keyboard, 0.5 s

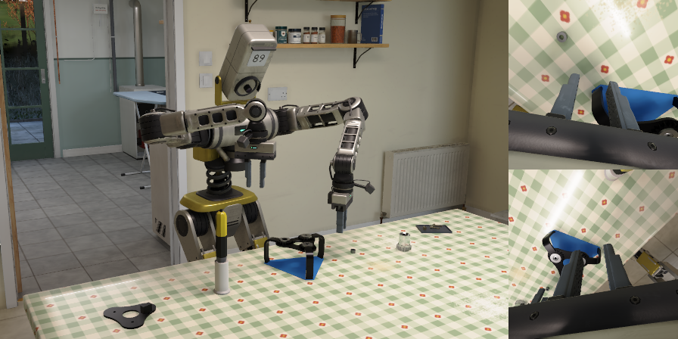R 5 406 1587, 0 100 0, -98 0 18, 27. L 284 598 1765, 0 100 0, -35 0 -94, 35. Base. Camera 703, 0 23 97, 100 0 0

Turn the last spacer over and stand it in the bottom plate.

L> d45 f39 w42
